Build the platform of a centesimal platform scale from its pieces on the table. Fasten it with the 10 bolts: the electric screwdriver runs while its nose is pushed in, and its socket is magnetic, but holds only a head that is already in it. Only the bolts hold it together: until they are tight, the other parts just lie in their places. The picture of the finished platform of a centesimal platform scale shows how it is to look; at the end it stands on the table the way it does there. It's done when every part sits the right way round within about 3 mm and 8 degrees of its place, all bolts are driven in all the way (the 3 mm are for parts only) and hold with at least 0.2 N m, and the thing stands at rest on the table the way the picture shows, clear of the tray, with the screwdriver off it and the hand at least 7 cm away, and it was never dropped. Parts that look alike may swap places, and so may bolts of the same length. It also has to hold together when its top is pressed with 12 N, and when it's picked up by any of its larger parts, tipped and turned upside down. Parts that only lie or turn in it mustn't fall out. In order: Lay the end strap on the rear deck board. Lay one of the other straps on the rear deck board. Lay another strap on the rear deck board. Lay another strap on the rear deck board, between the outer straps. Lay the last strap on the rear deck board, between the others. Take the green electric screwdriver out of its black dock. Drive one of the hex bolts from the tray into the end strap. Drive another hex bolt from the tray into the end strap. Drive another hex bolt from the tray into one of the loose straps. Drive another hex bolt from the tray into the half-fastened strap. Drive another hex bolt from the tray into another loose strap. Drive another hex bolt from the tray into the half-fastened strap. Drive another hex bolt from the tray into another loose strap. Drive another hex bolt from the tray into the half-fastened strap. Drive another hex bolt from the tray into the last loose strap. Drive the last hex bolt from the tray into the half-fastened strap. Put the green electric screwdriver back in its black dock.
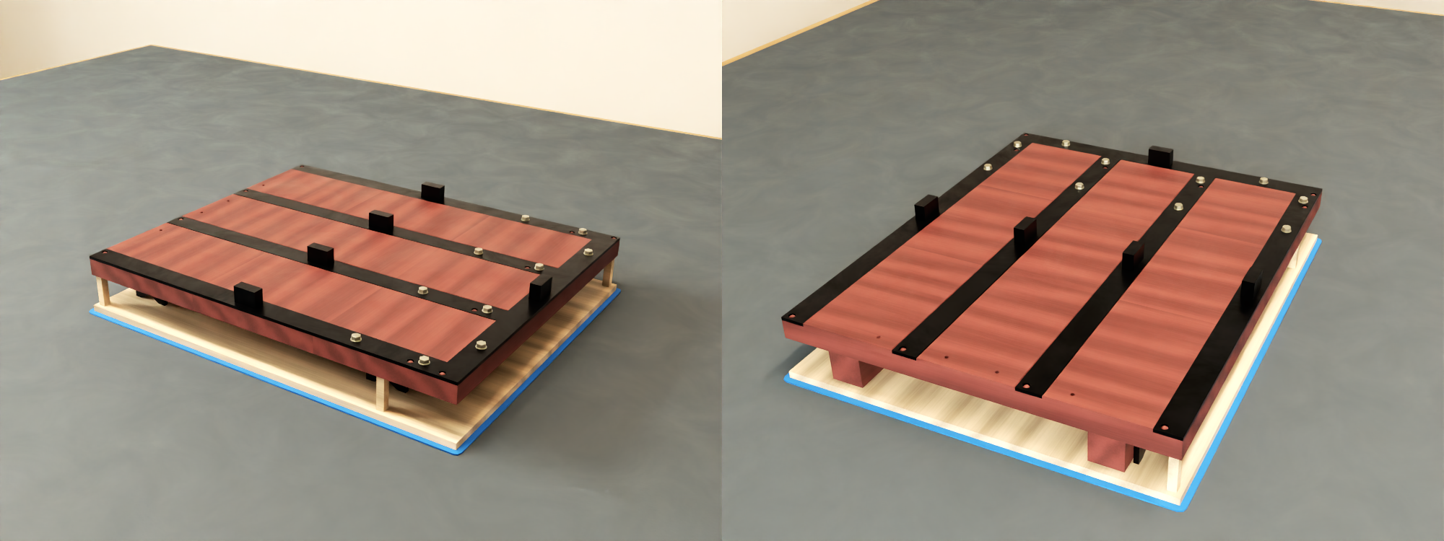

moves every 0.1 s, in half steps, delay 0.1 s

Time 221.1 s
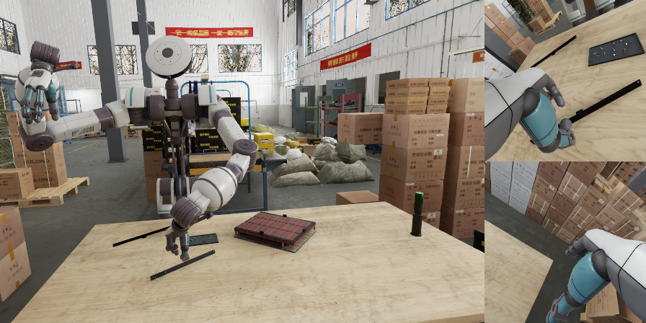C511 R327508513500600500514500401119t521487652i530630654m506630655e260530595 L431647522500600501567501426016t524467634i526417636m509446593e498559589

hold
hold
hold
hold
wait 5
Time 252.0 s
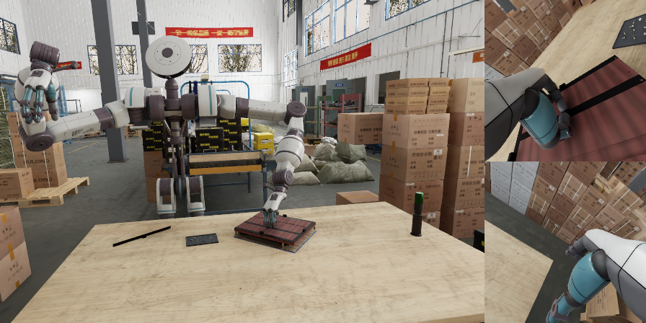C511 R327508513500600500514499401119t521487652i530630654m506630655e260530595 L528647585501599488545510589000t525455633i528433634m509444579e573519691

hold
L500502500
hold
hold
hold
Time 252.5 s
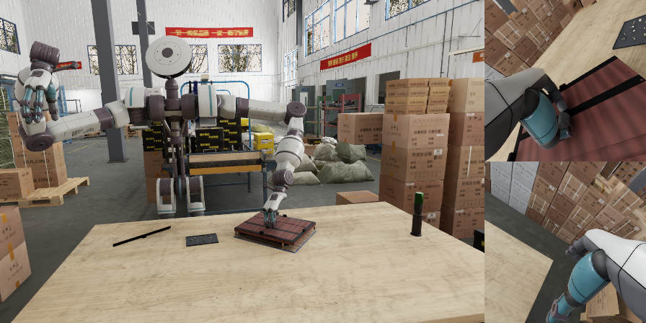C511 R327508513500600500514500401119t521487652i530630654m506630655e260530595 L528647585501599487545511588000t525455633i528433635m509444579e573520692

hold
Le499508504
Lt501493497i501505497
Lt500498499i500501499
Lt501502501i500499500m500500501
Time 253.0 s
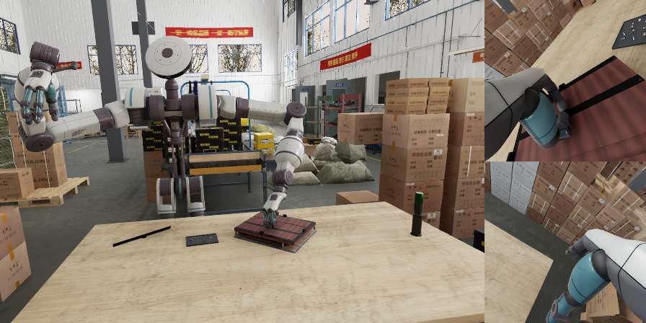C511 R327508513500600500514500401119t521487652i530630654m506630655e260531594 L528647585501599487545511588000t524453633i528433635m509444579e572520693

Lt501503500i500498500
Li499497500
Lt500503500i499497500
Lt500505501i500496500
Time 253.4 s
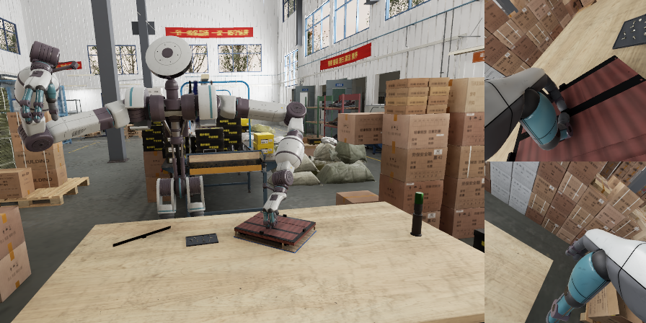C511 R327508513500600500514500401119t521487652i530630654m506630655e260530594 L528647585501599487545511588000t525456632i527431634m509444580e572520692

Lt499510502i499492501m500501506
Lt499511502m500500507
Lm500500507
Lt499507501i499498500m500500507
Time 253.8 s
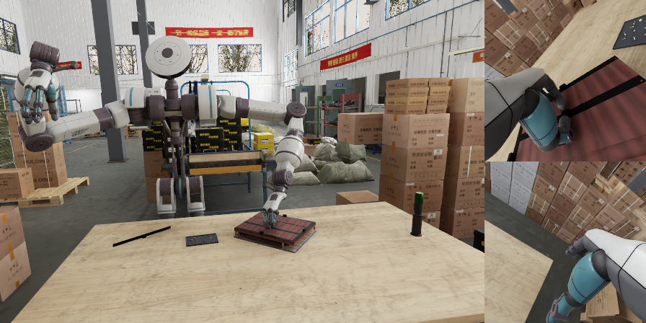C511 R327508513500600500514500401119t521487652i530630654m506630655e260530594 L528647585501599487545511588009t524463633i526423635m509445585e572520693

Li500499500m500501506
L502502499t500504501
L502496499
L502490499t500501501
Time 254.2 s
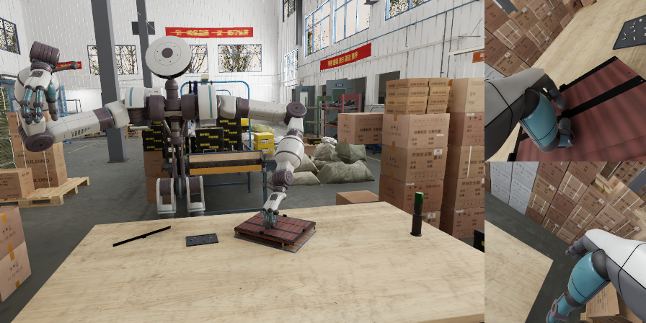C511 R327508513500600500514500401119t521487652i530630654m506630655e260531594 L528647585501599487545511589013t524467633i526422635m509446592e573520692

L502480499t500499501
L501476502t500495500m500500501
L499476502
L498480501t501496499
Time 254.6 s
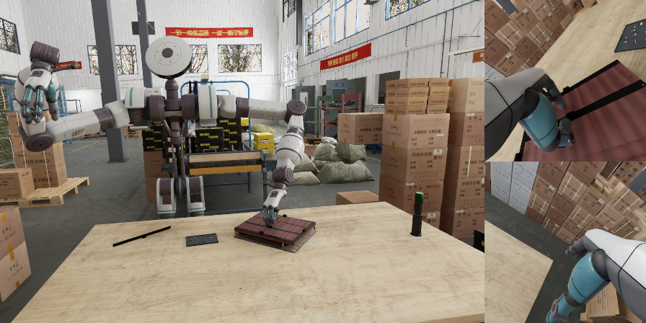C511 R327508513500600500514500401119t521487652i530630654m506630655e260530594 L528643585501599487545511589011t524465634i526422635m509446593e573517693

L499484498t500498499
L500492500
hold
L500500500
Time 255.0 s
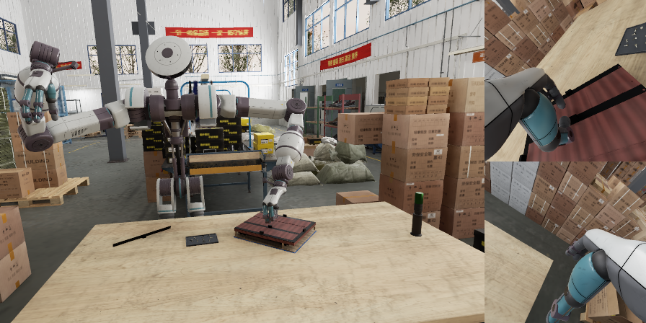C511 R327508513500600500514500401119t521487652i530630654m506630655e260530594 L528640585501599487545511588008t524462633i526422635m509446593e573515694

hold
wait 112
L500492500
L500476500
L502456499
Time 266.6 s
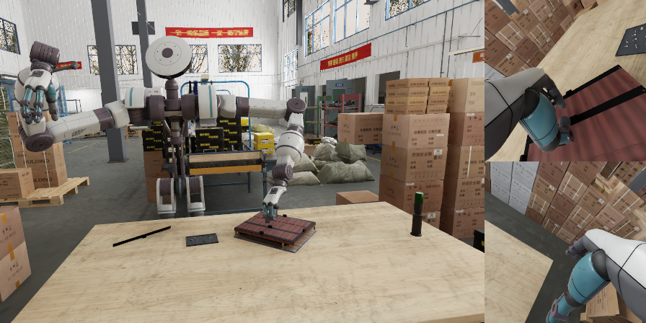C511 R327508513500600500514500401119t521487652i530630654m506630655e260531594 L528639585501599487545511589008t524462633i526422635m509446593e573515694

L498436501
L490420494
L478408485501502502500
L465408476
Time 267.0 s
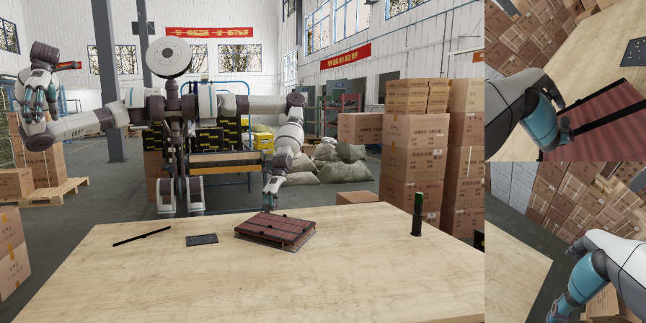C511 R327508513500600500514500401119t521487652i530630654m506630655e260530594 L527624584501599487545511588008t524462633i526422635m509446593e573507698

L452410467499504502500
L442416459497506505500
L439422458497506505500
L435426457497506505500
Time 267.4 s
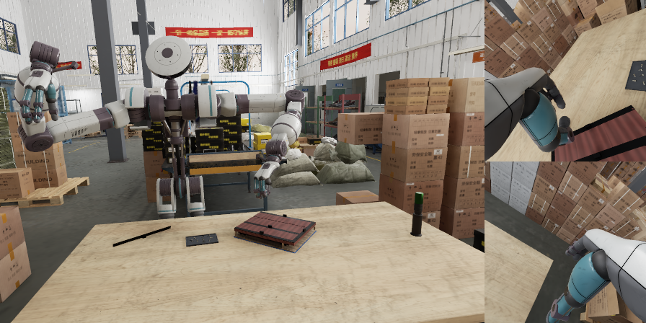C511 R327508513500600500514500401119t521487652i530630654m506630655e260530594 L516606577499599486548513587008t524462633i526422635m509446593e573502698

L431428458497506505500
L430424460496506507500
L429420467496504509500
L445414479496504509500
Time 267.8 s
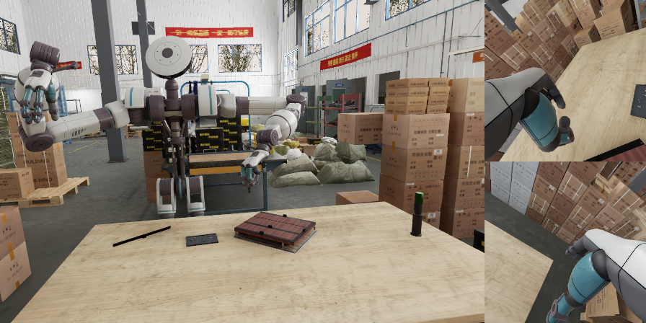C511 R327508513500600500514500401119t521487652i530630654m506630655e260530594 L502590568494598483551517584008t524462633i526422635m509446593e573508694

L467408500496502509500
L501416527496500509500
L536438552498498507500e491408575
L560464573501496502500
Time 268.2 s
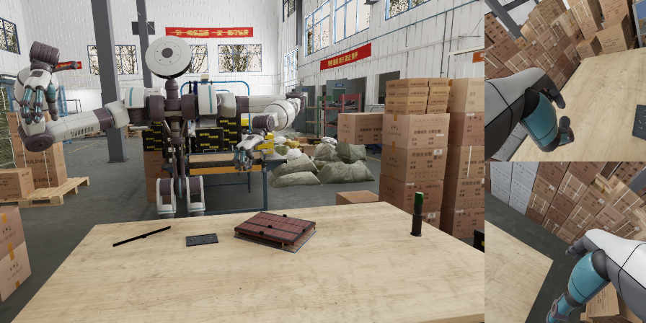C511 R327508512500600500514500401119t521487652i530630654m506630655e260530594 L496574569489598481551522583008t524462633i526421635m509446593e573503696

L569484583501494498500
L568500588503494495500
L566502586505494495500
L565506584506496492500e458440585
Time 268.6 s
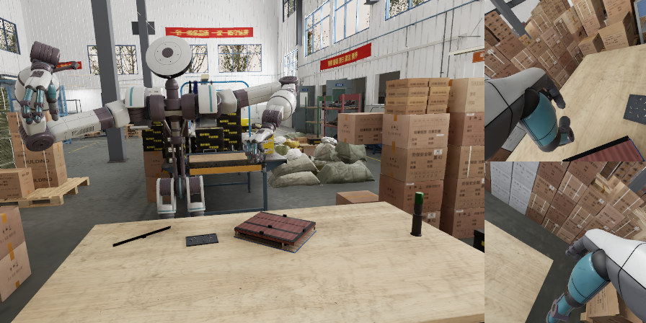C511 R327508513500600500514500401119t521487652i530630654m506630655e260530595 L511569588492598481547521586008t524462633i526421635m509446593e568480715

L564516589506496492500
L559526590506496492500
L554532589508496490500
L541546570
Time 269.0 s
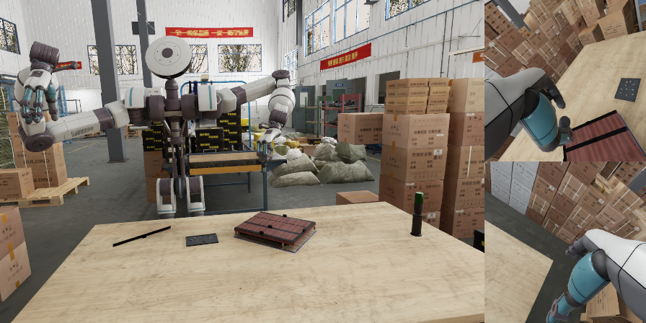C511 R327508513500600499514499401119t521487652i530630654m506630655e260531594 L524572606498599484546515588008t524462633i526421635m509446593e558470733

L523558540505498495500
L509558512
L502546501
L501526498
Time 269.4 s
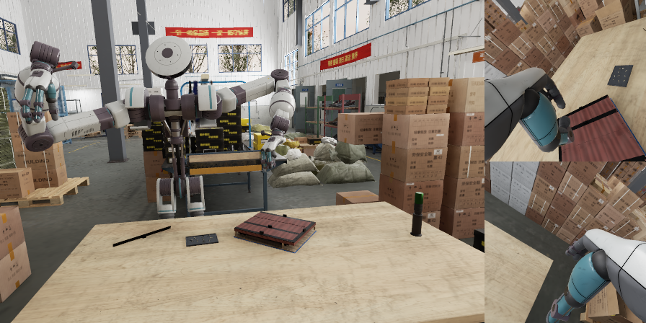C511 R327508513500600500514499401119t521487652i530630654m506630655e260531595 L529584614501599487545511589008t524462633i526421635m509446593e557469736

L500508500
hold
hold
hold
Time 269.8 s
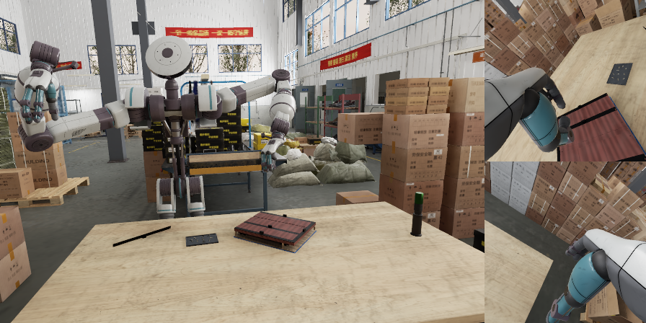C511 R327508513500600499514499401119t521487652i530630654m506630655e260530594 L529586614501599487545511589008t524462633i526421635m509446593e558470734

hold
B500501500
B498504500
B496508500
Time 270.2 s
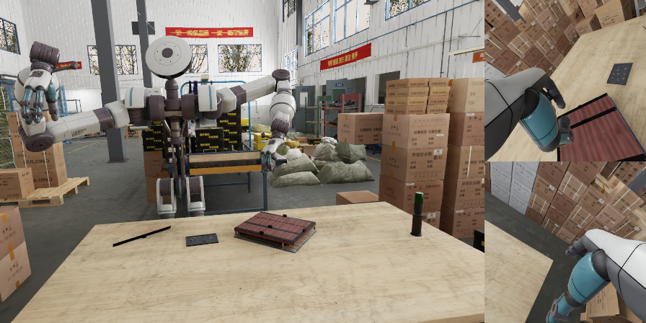C511 R327508513500600500514500401119t521487652i530630654m506630655e260531594 L529586614501599487545511589008t524462633i526421635m509446593e558469734

B495512500
B493516500
B491521500
B489524500
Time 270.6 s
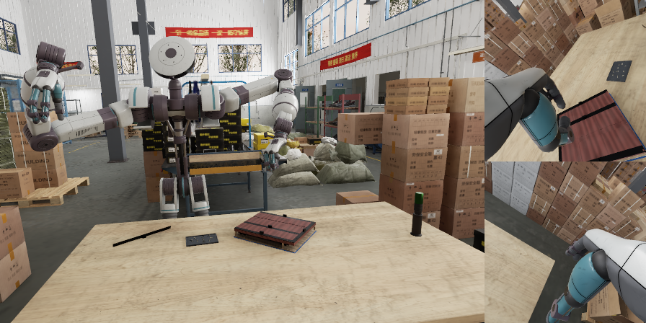C511 R332508516500600500514500401119t521487652i530630654m506630655e265530597 L534586617501599487545511589008t524462633i526421635m509446593e562469737

B488527500
B487530500
B486533500
B485535500
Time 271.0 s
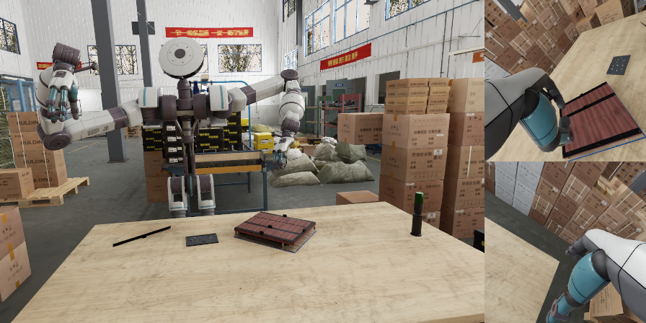C511 R343508523500600500514500401119t521487652i530630654m506630655e275530604 L545586624501599487545511589008t524462633i526421635m509446593e573469743

B484537500
B483538500
B483539500
B483539500
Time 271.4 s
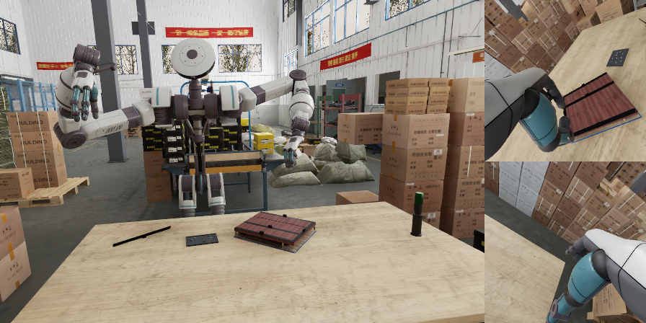C511 R358508532500600500514500401119t521487652i530630654m506630655e290531612 L560586633501599487545511589008t524462633i526421635m509446593e587469752

B483539500
B483539500
B483538500
B484536500
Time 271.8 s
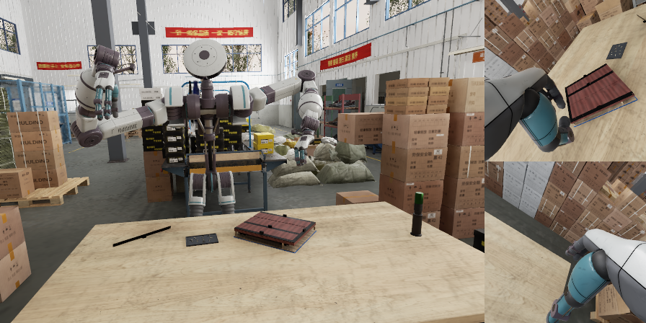C511 R372508540500600500514500401119t521487652i530630654m506630655e305531622 L574586642501599487545511589008t524462633i526421635m509446593e602469762

B485534501
B486531501
B488529500
B489526499
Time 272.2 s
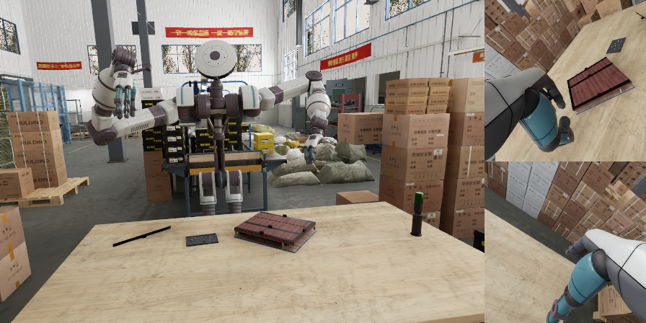C511 R387508550500600499514499401119t521487652i530630654m506630655e319530630 L589586651501599487545511589008t524462633i526421635m509446593e616470770

B490522500
B492518500
B494515500
B495511500
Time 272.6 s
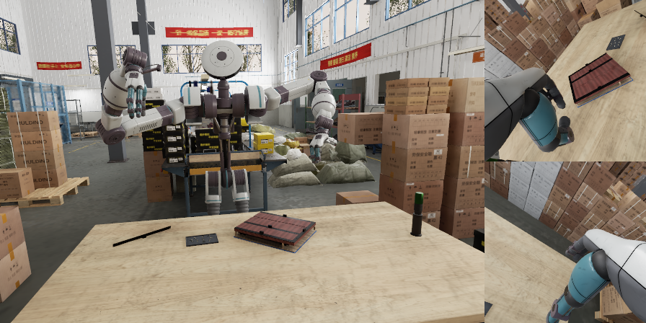C511 R396508555500600499514499401119t521487652i530630654m506630655e328531636 L597586656501599487545511589008t524462633i526421635m509446593e625470776

B497506500
hold
hold
hold
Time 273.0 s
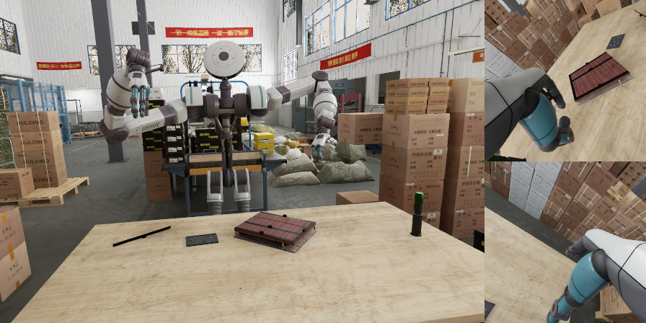C511 R398508556500600499514499401119t521487652i530630654m506630655e331530638 L599586658501599487545511589008t524462633i526421635m509446593e628470778

hold
hold
hold
hold
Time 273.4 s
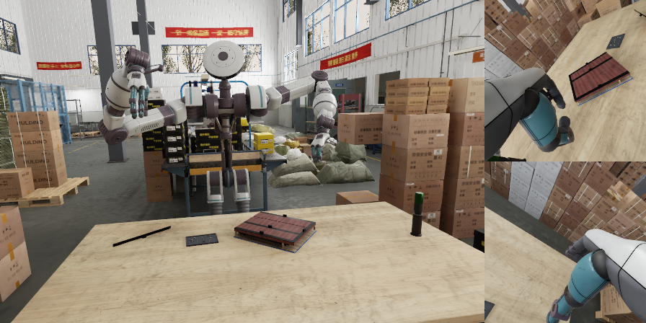C511 R397508556500600500514500401119t521487652i530630654m506630655e330531638 L599586657501599487545511589008t524462633i526421635m509446593e628469777

hold
hold
hold
hold
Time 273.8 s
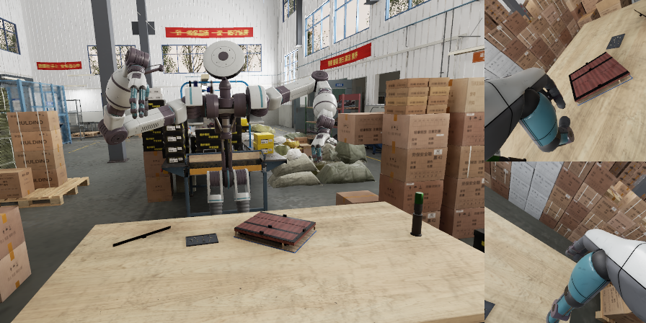C511 R397508556500600500514500401119t521487652i530630654m506630655e330530638 L599586657501599487545511589008t524462633i526421635m509446593e628469777

hold
hold
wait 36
Rm500499500
Ri498500500m500485501
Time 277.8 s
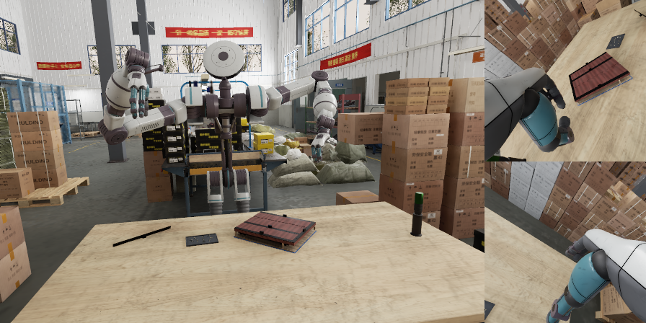C511 R397508556500600500514500401119t521487652i530630654m506630655e330530638 L599586657501599487545511589008t524462633i526421635m509446593e628469777

Ri495500500m500447484
Ri493500499m502430455
Ri494500499m503444446
Rm502476459
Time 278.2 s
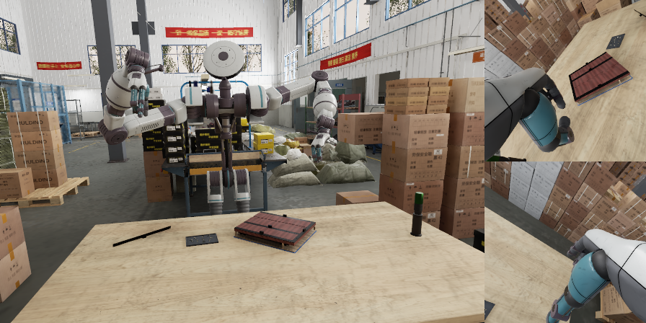C511 R397508556500600500514500401091t521486652i524629653m507567626e330530638 L599586657501599487545511589008t524462633i526421635m509446593e628469777

Rm501494482
Rm500498492
Rm500500494
hold
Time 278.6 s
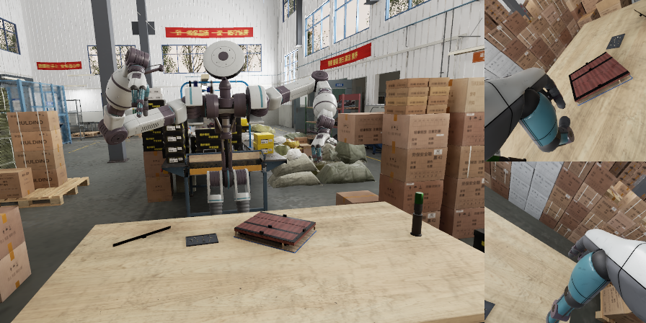C511 R397508556500600500514500401085t521486652i522629653m508554596e330530638 L599586657501599487545511589008t524462633i526421635m509446593e628469777

hold
R499510502e488496511
R496524507500498500500e471488530
R489544513500494500500e458494552
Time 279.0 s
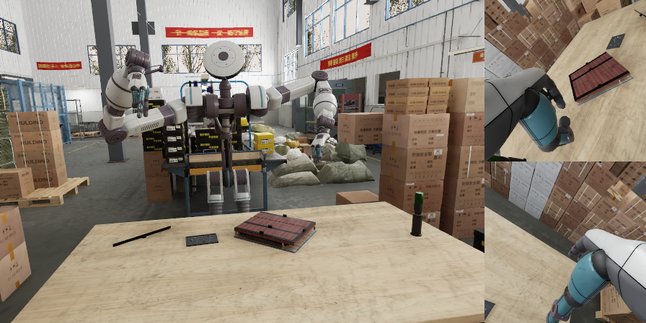C511 R397509556500600500514500401086t521486652i522629653m508555593e330530638 L599586657501599487545511589008t524462633i526421635m509446593e628469777

R480564520500490500500i500498501
R474586526499488498500t500504501i499489502
R470602528499486498500t500507501i499486502
R470604528499486498500t500510501i500485501
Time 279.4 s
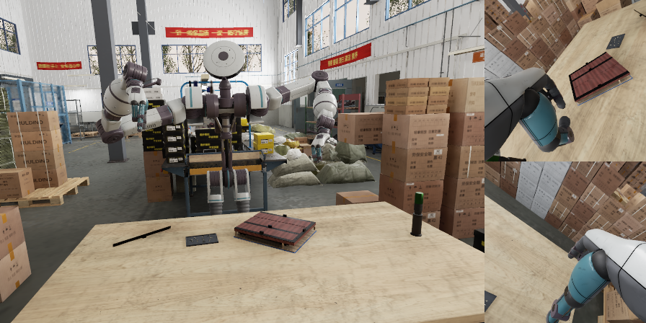C511 R393524561500600500522500402080t522488652i521623654m508555593e320531651 L599586657501599487545511589008t524462633i526421635m509446593e628470777

R474606527500486500500t500510501i500489500
R476606527500486500500t500510500i500489500
R478604526501486498500t500511500i500489495e456454586
R478602526501486498500t500511500i501489489e459426581
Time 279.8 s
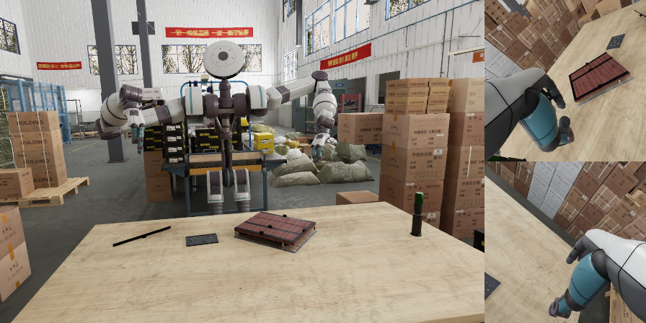C511 R388547566499600499532500405060t522501653i521607655m508555593e310529672 L599586657501599487545511589008t524462633i526421635m509446593e628470778

R477606529499486498500t500510499i503490484
R475604529498486499500t500510493i503491485
R475616531500486500500t501511486i502491491
R475612529500486500500t502511482i501491497
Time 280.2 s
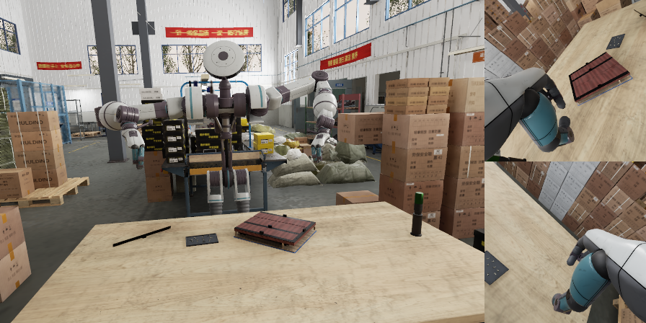C511 R383566572500600500540500408041t522513652i524593639m508555593e303513686 L599586657501599487545511589008t524462633i526421635m509446593e628469777

R472608528499486498500t502509486i501497499
R472608528499486498500t501509493i501496500
R470608528499486498500t500509498
R473610530500488500500t500500503i501495499m500500499
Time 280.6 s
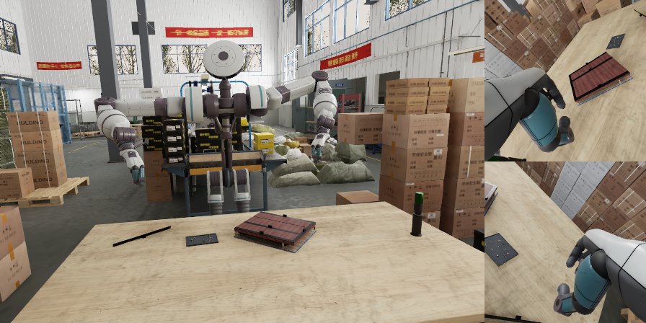C511 R377592579500600500551500414023t524527634i526585635m508555593e302503690 L599586657501599487545511589008t524462633i526421635m509446593e628469777

R474610527500488500500t500506499i501489496m501500496
R480610526500486500500t502514494i503483493
R480610526500486500500t502516492i502487494m500500496
R482610525500488500500t500499500i499509504m500500503
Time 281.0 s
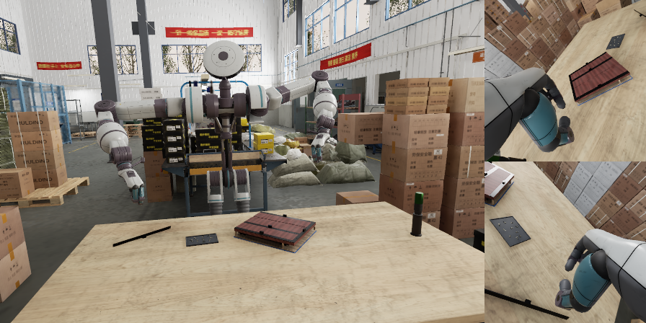C511 R372616584500600500559500419005t525538632i528571630m509555589e302508690 L599586657501599487545511589008t524462633i526421635m509446593e628469777

R481610523500488500500i497514506
R485604521500490500500m500500503
R487592514500492500500t499496501m500500502
R491574506
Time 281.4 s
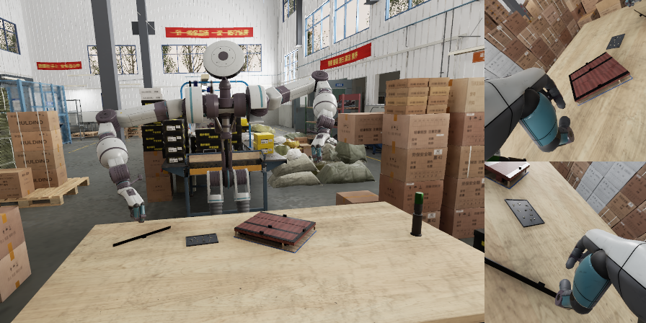C511 R369636589500600500565500424014t525534633i526582635m509555592e303522691 L599586657501599487545511589008t524462633i526421635m509446593e628469777

R494550502501498502500i500501500m500500501
R498528501
hold
hold
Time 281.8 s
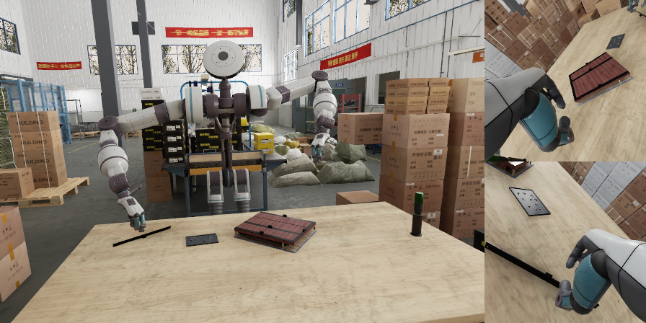C511 R367648590500600500567500426016t524533633i526584635m509554593e305532691 L599586657501599487545511589008t524462633i526421635m509446593e628469777

hold
hold
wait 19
R500502500
R499510502
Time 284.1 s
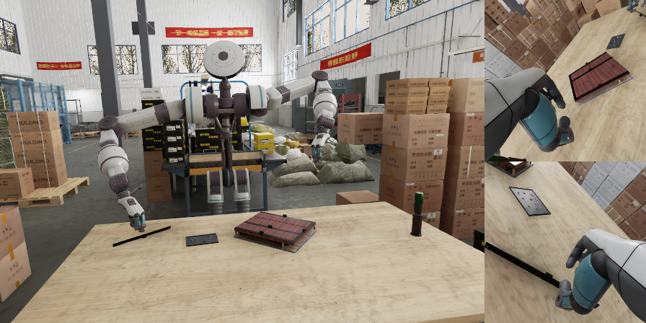C511 R367648590500600500567500425016t524533633i526584635m509554593e305532691 L599586657501599487545511589008t524462633i526421635m509446593e628469777

R497524505
R497530505
R498530507498502499500
R497524505
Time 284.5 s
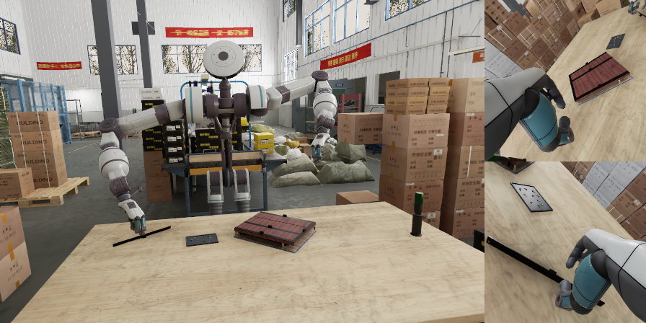C511 R367653590500600500567500425016t524533633i526584635m509554593e305535692 L599586657501599487545511589008t524462633i526421635m509446593e628469777

R501524504500500500500
R501520502
R499516502e501506496
R495508503
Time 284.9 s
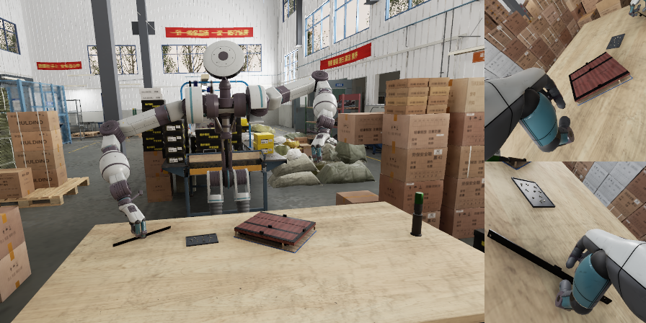C511 R367657591500600500566500425016t524533633i526584635m509554593e306538692 L599586657501599487545511589008t524462633i526421635m509446593e628469777

R493504506
R493496504
R494500508
R494500508
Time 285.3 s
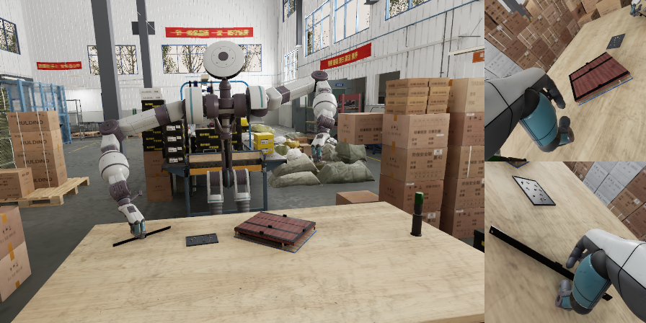C511 R366658592500600500566500425016t524533633i526584635m509554593e306537692 L599586657501599487545511589008t524462633i526421635m509446593e627469778

R493498506
R494500508
R494500508
R491500506
